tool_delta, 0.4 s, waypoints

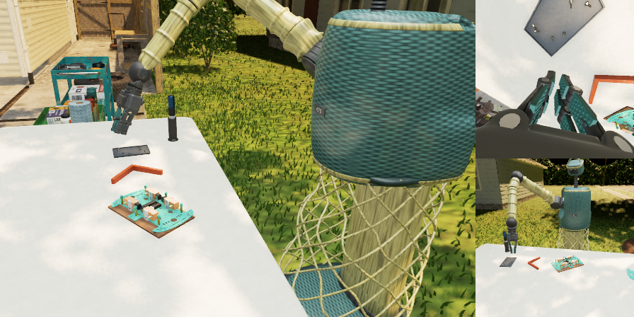R -450 469 1342, -35 90 -24, 75 12 -65, 11. Base. Camera 599, 1 40 92, 100 -3 0

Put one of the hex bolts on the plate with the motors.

R566454539468496463500 B500500500
